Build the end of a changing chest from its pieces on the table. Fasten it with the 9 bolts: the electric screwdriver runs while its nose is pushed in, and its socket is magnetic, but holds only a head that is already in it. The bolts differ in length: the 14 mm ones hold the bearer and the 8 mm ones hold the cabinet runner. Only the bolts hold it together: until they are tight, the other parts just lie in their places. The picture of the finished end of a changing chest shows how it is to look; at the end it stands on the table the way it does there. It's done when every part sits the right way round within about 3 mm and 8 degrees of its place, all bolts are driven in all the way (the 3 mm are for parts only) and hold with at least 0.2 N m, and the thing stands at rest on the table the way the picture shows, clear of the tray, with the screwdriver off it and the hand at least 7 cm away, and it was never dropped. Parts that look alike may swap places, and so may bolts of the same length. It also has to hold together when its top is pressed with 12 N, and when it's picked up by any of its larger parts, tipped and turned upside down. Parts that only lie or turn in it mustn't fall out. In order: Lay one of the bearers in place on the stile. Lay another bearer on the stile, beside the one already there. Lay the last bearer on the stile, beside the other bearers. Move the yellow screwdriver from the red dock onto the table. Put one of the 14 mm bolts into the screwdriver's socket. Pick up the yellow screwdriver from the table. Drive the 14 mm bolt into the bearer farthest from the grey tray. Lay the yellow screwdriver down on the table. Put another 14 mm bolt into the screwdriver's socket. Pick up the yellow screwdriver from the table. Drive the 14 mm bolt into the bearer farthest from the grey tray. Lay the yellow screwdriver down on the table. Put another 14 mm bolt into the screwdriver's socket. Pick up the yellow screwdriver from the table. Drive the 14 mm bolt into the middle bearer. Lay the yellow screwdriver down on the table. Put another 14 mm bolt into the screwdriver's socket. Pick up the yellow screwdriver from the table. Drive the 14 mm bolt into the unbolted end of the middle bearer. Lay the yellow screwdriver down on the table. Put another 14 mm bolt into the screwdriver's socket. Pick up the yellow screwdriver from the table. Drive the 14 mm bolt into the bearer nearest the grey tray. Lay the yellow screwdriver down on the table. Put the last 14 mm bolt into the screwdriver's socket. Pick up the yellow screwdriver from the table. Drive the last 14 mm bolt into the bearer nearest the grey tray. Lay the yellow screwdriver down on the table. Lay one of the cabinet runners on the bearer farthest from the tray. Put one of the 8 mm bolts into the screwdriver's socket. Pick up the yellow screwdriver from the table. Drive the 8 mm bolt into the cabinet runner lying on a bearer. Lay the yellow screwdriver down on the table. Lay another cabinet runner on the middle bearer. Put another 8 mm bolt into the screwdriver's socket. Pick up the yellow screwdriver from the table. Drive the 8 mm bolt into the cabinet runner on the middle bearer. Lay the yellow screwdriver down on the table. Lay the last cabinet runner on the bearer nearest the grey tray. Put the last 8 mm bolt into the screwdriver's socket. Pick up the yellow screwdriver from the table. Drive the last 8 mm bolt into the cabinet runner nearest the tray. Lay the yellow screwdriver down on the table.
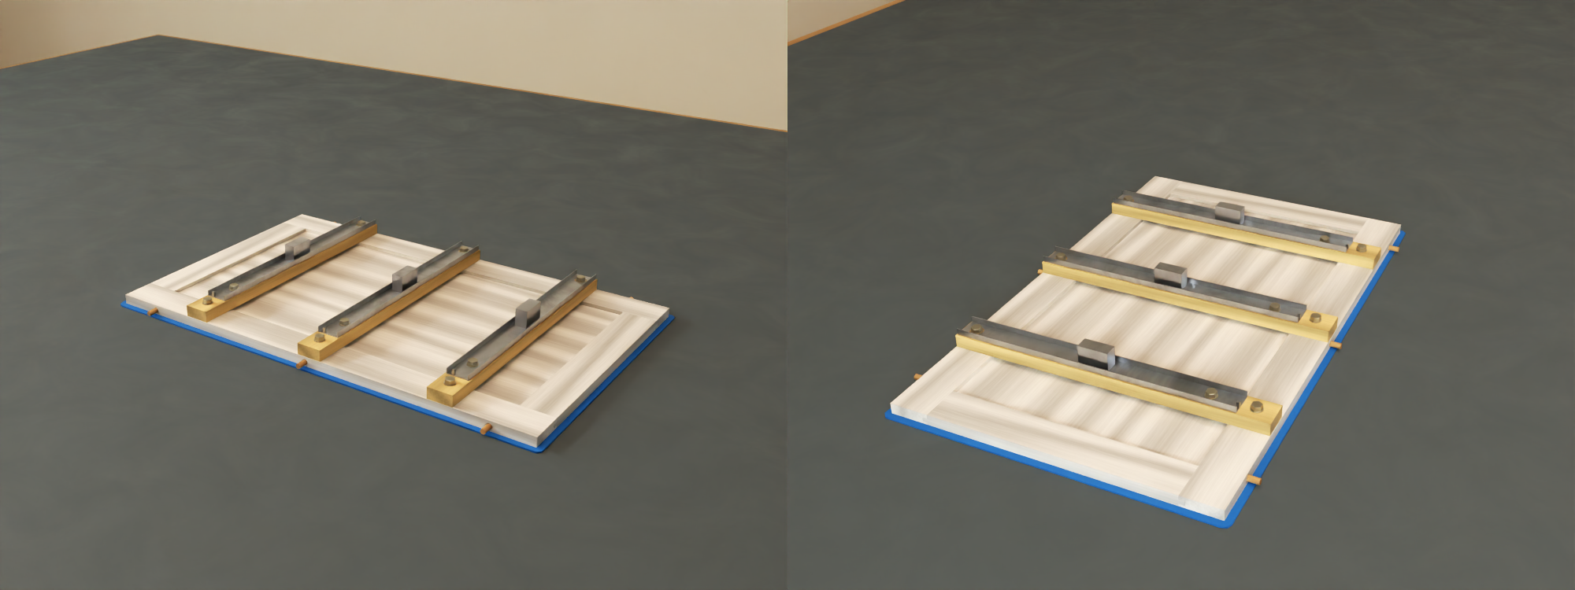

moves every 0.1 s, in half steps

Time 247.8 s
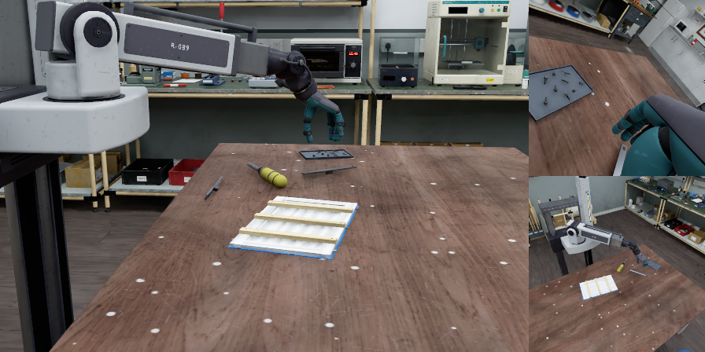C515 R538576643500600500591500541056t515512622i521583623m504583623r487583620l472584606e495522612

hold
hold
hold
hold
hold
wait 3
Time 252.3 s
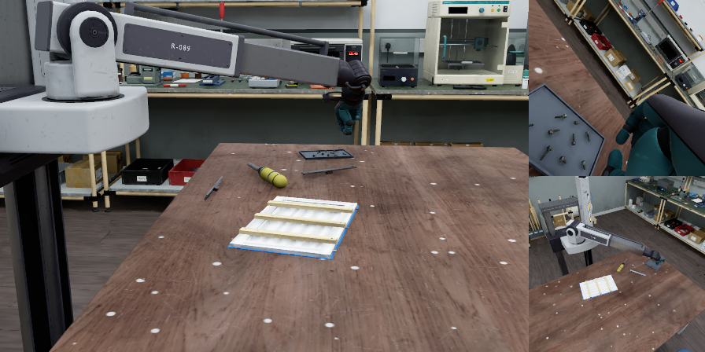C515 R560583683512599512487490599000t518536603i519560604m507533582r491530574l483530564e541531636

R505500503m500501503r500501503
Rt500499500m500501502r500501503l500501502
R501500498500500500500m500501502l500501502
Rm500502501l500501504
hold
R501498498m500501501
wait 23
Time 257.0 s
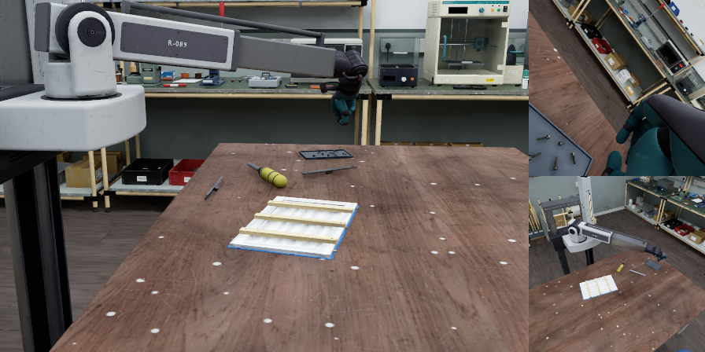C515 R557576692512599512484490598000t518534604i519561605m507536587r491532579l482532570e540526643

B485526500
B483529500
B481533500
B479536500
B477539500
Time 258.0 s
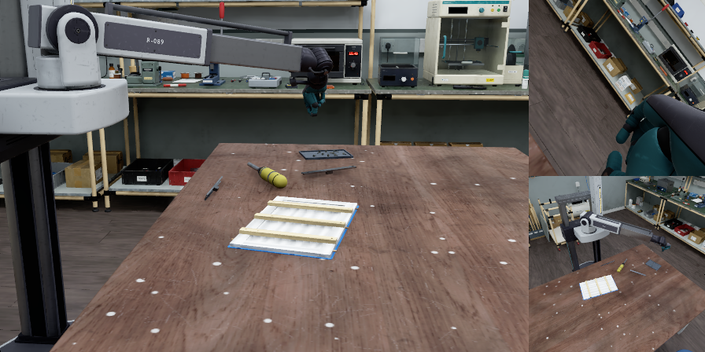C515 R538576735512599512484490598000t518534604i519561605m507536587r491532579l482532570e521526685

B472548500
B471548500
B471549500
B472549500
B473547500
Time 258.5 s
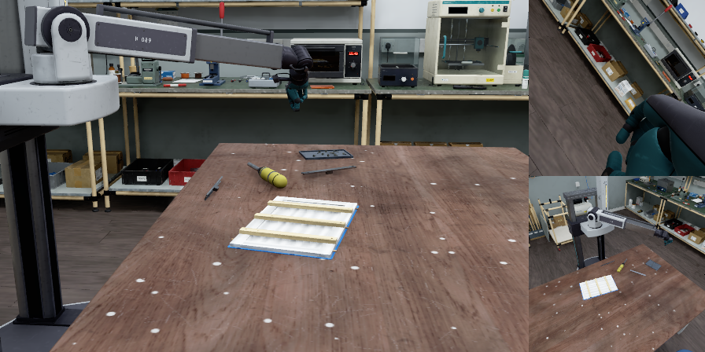C515 R525576762512599512484490598000t518534604i519561605m507536587r491532579l482532570e508526712

B473547500
B474545500
B474543500
B476541500
B477539500
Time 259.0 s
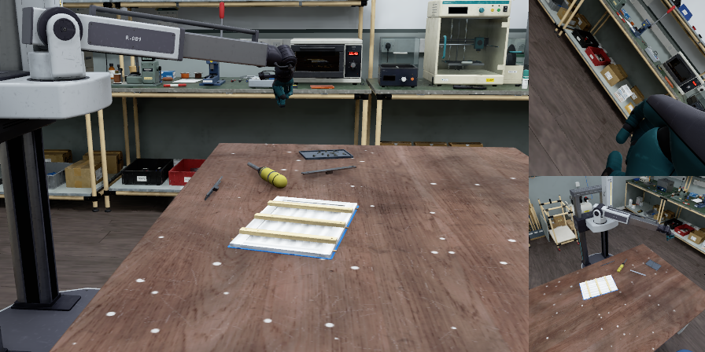C515 R515576784512599512484490598000t518534604i519561605m507536587r491532579l482532570e496526737

B479535500
B481532500
B483529500
B485526500
B487523500
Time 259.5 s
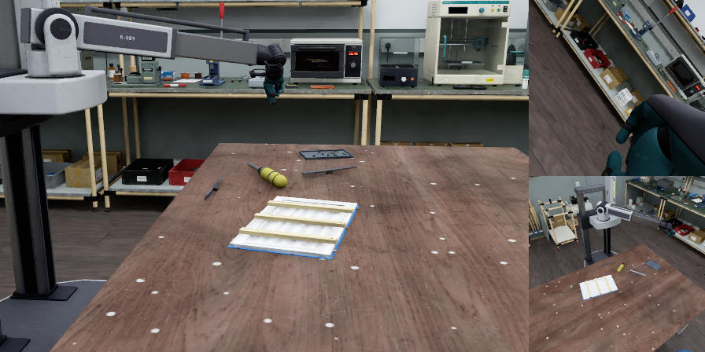C515 R506576802512599512484490598000t518534604i519561605m507536587r491532579l482532570e488526754

B490518500
B492514500
B494510500
B496506500
hold
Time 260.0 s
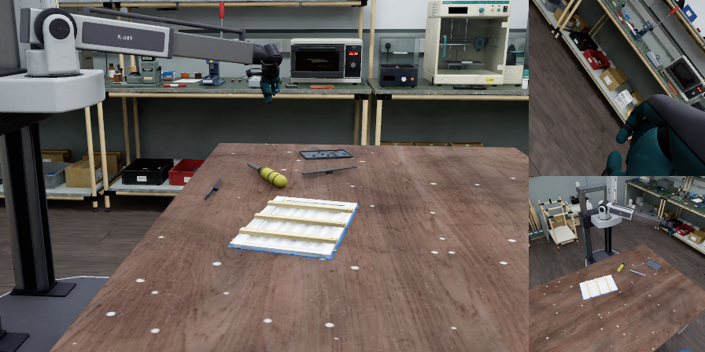C515 R503576809512599512484490598000t518534604i519561605m507536587r491532579l482532570e485526762

hold
hold
hold
hold
hold
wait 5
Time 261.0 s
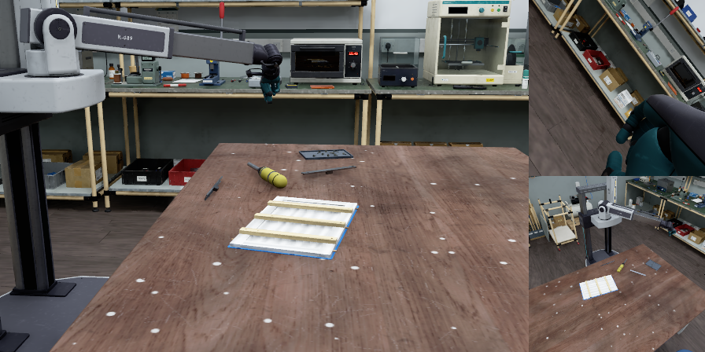C515 R503576809512599512484490598000t518534604i519561605m507536587r491532579l482532570e485526762

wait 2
R505500489500502500500
R510500476500506500500
R518502455497510501500
R524502436497514501500
R530502423496518500500
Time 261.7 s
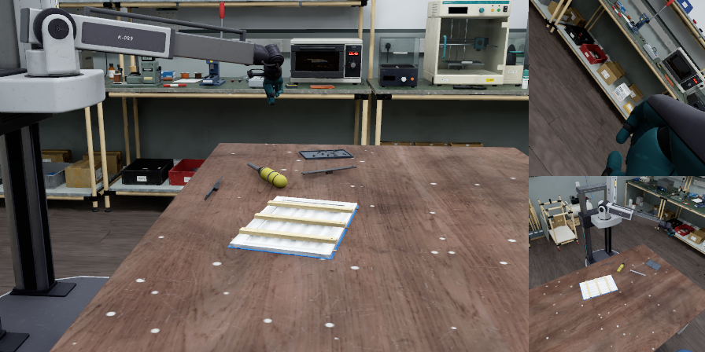C515 R507577801513599510491491599000t518534604i519561605m507536587r491532579l482532570e486526754

R533504418496520500500
R534506416496520500500
R533504414496520500500
R535502414495520502500
R534502416495520502500
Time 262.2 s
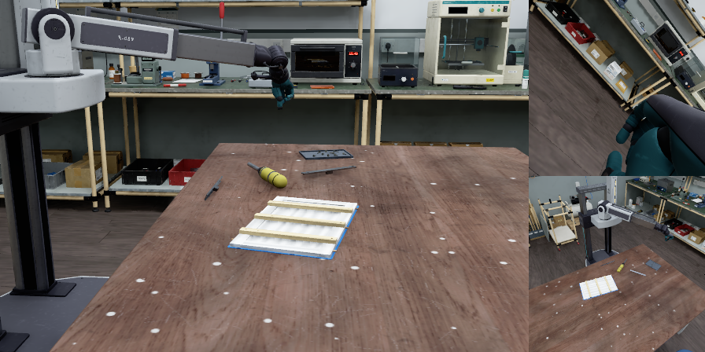C515 R515578778513599504510495599000t518534604i519561605m507536587r491532579l482532570e488526737

R534504416496520500500
R535506414496520500500
R535506414495520502500
R536504417495520502500
R536504417496520503500
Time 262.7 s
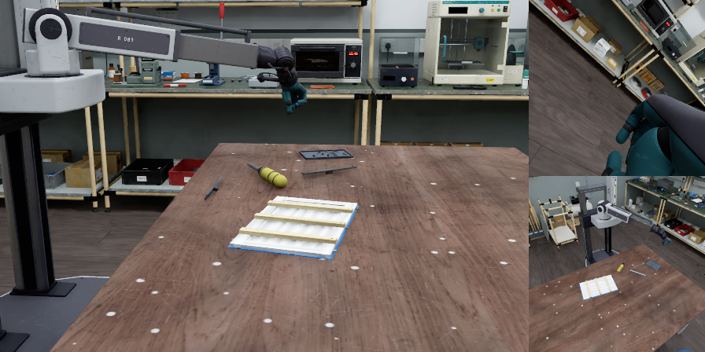C515 R525579756512599498528499596000t518534604i519561605m507536587r491532579l482532570e491526720

R534504416495520502500
R531506417495520502500
R534506416495520502500
R534504416496520503500
R534504416496520503500
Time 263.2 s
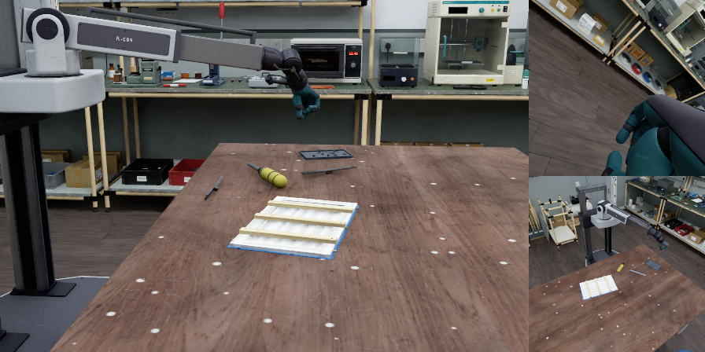C515 R533581733509599492545503589000t518534604i519561605m507536587r491532579l482532570e496526704

R535504414496520503500
R536506413495520502500
R533504414495520502500
R531504417496520503500
R534504416496518503500
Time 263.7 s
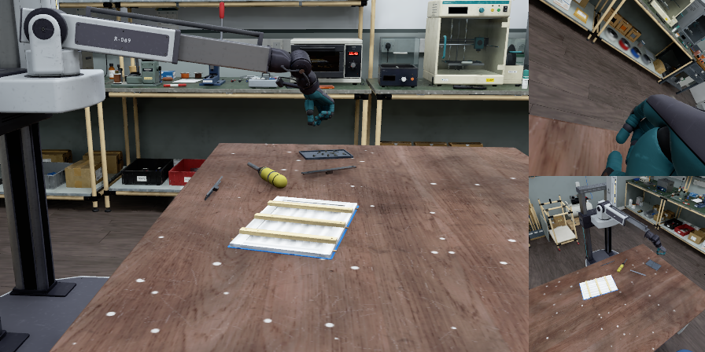C515 R542582711504599488561507579000t518534604i519561605m507536587r491532579l482532570e502527689

R534504416496518503500
R535504414496520503500
R535504414496520503500
R533506418496520503500
R530508423498518504500
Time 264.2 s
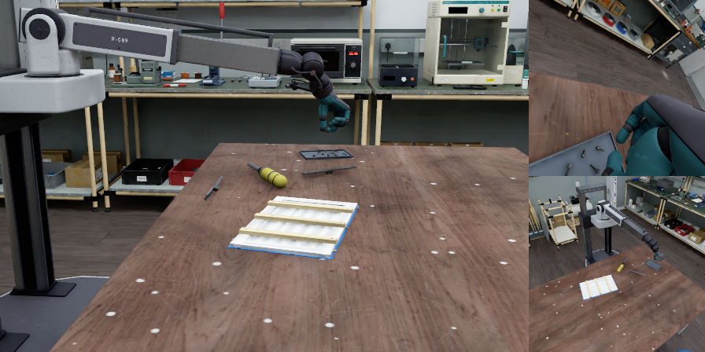C515 R551584688499599485574511567000t518534604i519561605m507536587r491532579l482532570e509527673

R524516440499514502500
R516526463497508501500
R507528481498504499500
R502522492
R501512498
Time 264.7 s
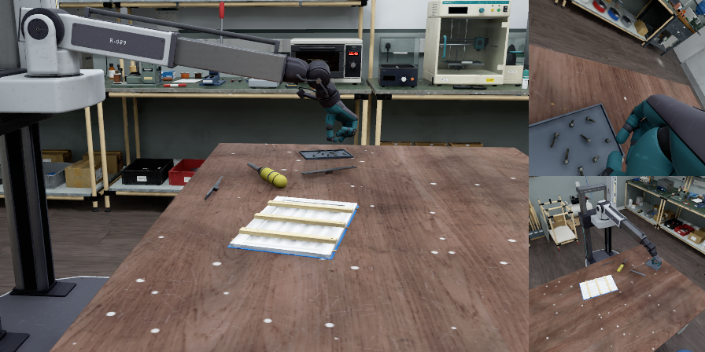C515 R555589679497599485578512561000t518534604i519561605m507536587r491532579l482532570e512532667

hold
R500500500
hold
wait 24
R500500500
R498504504
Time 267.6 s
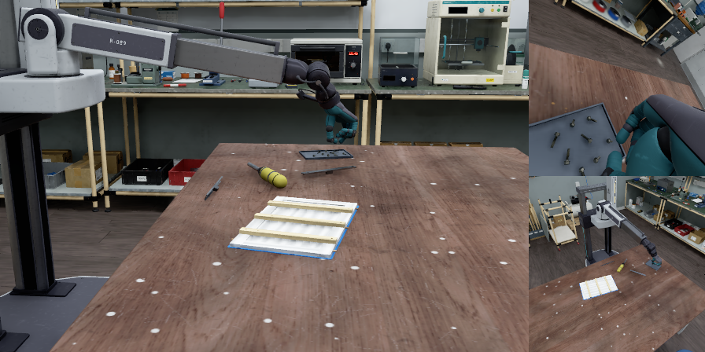C515 R555590680497599484578512561000t518534604i519561605m507536587r491532579l482532570e512533667

R494510508
R487516516
R485522521
R486528520
R490528515499498502500
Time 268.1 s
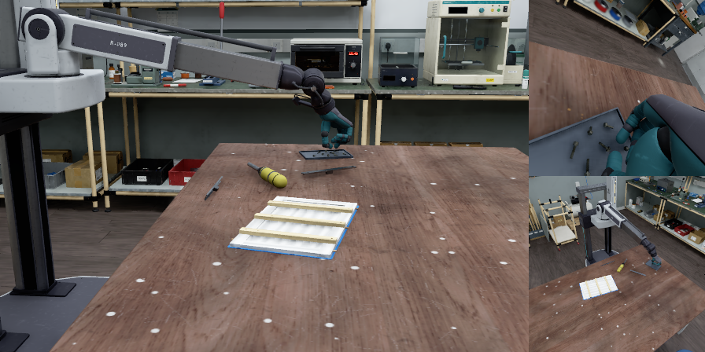C515 R551596684497599484578512561000t518534604i519561605m507536587r491532579l482532570e509537671

R494524508
R496518503500500500500
R500512500
R500506500
hold
hold
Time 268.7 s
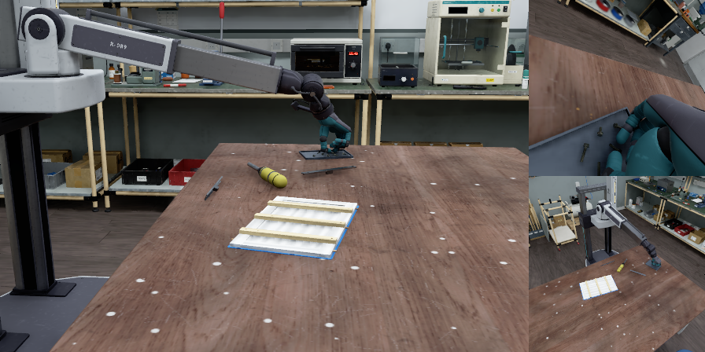C515 R551599685497599484578512561000t518534604i519561604m507536587r491532579l482532570e509540672

Ri500502501
hold
Ri499502501
hold
R501504498i499502501
hold
Ri499503502
Rt500502500i500500501
Rt500503499i500499500m500500499r500500498
R501504498t501505498i501496499m500499496r500499496l501500497
Rt501506497i501495498m500498496l501499496
Rt501505497i501495498m500498496r500499496l502499496
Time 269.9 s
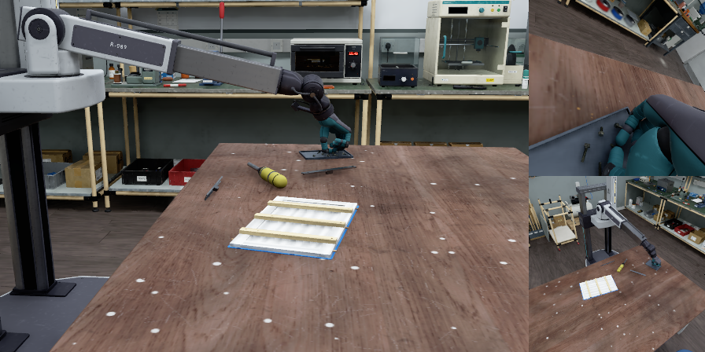C515 R551600685497599484578512561000t518539602i519557602m507535584r491531576l483532568e509541672

Rt500505498i500496498m500498496r500499496l501499496
R501500498t500502500i500499500m500498496r500499496l501499496
R501502498t500503500i501498500m500499496r500499496l501499496
R499504497i500497499m500499496r500499496l501500496
R499504497m500499496r500499496
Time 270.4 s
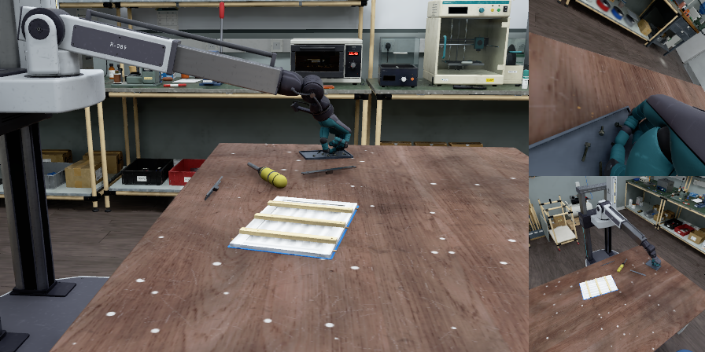C515 R551600685497599484578512561000t518542602i520554601m507533578r492530571l484530561e509541672

Rt500503499i500497499m500499496r500499496
R501504498t500504498m500499496r500499496l500500498
Rr500499496
Rm500500497r500500496l500500498
Ri501497499l500501499
R501506498m500501498r500500497
